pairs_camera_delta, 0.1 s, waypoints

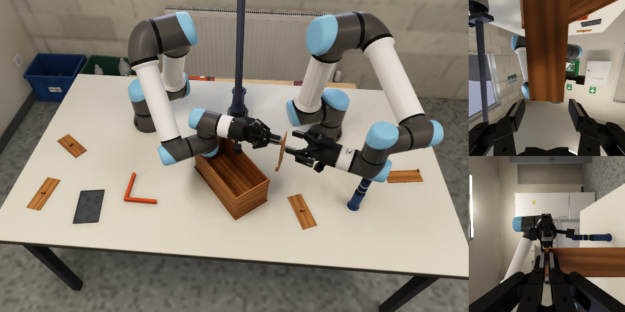R 131 -55 1128, 94 27 -22, 0 62 78, 5. L 194 -46 1121, -90 -32 30, -44 70 -56, 68. Camera 1197, 0 -63 -78

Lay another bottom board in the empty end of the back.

R: position x=-18 y=-6 z=+4 rotation rx=-0.4 ry=-0.4 rz=-0.6 grip=-5 | L: position x=+24 y=+10 z=-9 rotation rx=+0.0 ry=+0.0 rz=+0.1
